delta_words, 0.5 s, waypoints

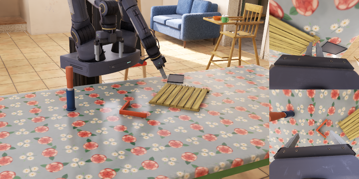R -109 423 1537, 0 100 0, 87 0 49, 110. L 184 623 1860, 43 90 7, -15 -1 99, 12. Base. Camera 1446, 1 36 93, 100 -2 0

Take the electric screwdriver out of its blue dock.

R right 0 open 1 L left 2 up 8 tipaway 0 B500500500
